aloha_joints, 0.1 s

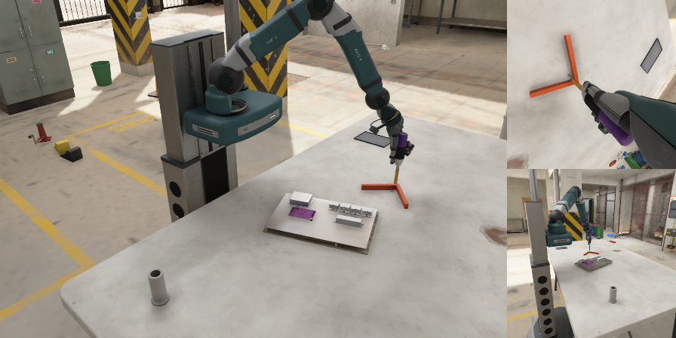R joints -41 47 105 -8 -113, 547 375 157, 86 2 -50, -40 62 -67, 0, tips 73 91 79, 22 55 87, 5 44 73. Torso joints 716. Base. Camera 968 -932 815, -58 66 -48, 77 64 -4
[-0.716, 0.826, 1.825, -0.145, -1.970, 0.00, 0.073, 0.091, 0.079, 0.022, 0.055, 0.087, 0.005, 0.044, 0.073, 0.716, 0.000, 0.000, 0.000]

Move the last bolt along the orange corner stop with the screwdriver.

[-0.717, 0.809, 1.830, -0.129, -1.968, 0.00, 0.064, 0.096, 0.079, 0.023, 0.053, 0.082, 0.005, 0.045, 0.068, 0.716, 0.000, 0.000, 0.000]
